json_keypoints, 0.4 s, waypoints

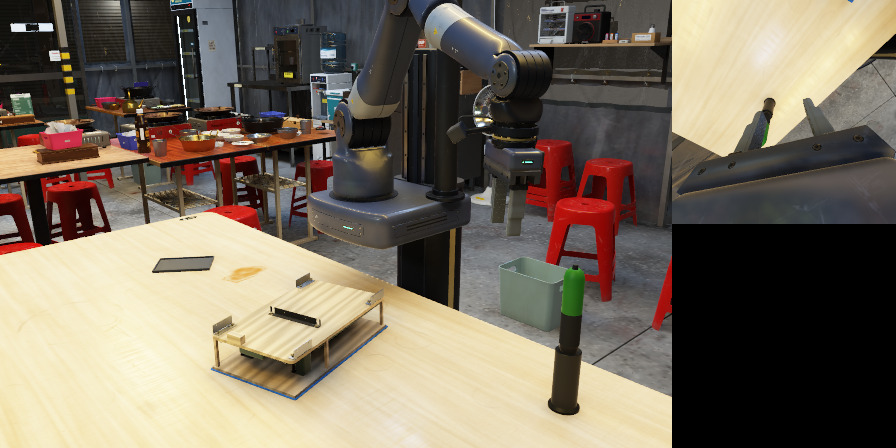R 209 526 1049, 2 -4 -100, -52 -86 2, 56. Base. Camera 979 1100 1332, -58 -76 -29, -79 61 -3
{"arm": {"points": [207.0, 530.8, 1168.9, 228.9, 558.3, 1048.1, 190.0, 493.6, 1050.0]}, "base": [0.0, 0.0, 0.000]}

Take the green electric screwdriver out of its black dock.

{"arm": {"points": [182.9, 630.1, 1158.2, 193.3, 671.9, 1038.7, 173.3, 590.8, 1037.8]}, "base": [0.0, 0.1, 0.000]}
